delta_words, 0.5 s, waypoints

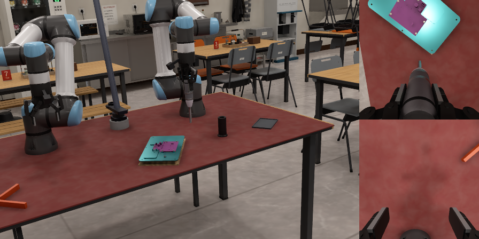R -547 441 1508, -1 100 0, -86 -1 -51, 81. L 12 399 1764, 0 100 -3, -51 2 86, 36. Camera 1427, -2 30 95, 100 6 0

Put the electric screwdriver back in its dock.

R right 0 tipaway 0 L right 136 up 41 away 59 tipaway 0 close 36
